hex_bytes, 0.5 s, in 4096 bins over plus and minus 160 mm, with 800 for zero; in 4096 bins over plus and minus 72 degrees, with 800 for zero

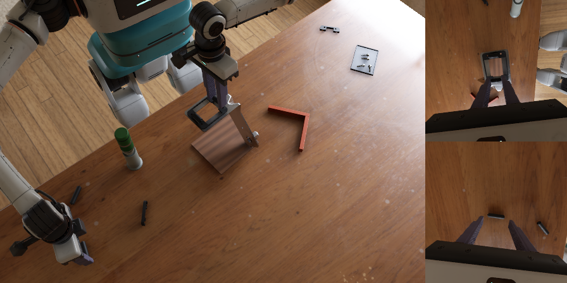R -340 1019 219, 1 100 1, -41 0 91, 73. L 9 855 571, 8 99 -9, -67 12 73, 31. Base. Camera 1828, 0 89 46, 100 0 0

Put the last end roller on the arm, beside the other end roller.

8008008008008008006D380D817879800800800C88800800800
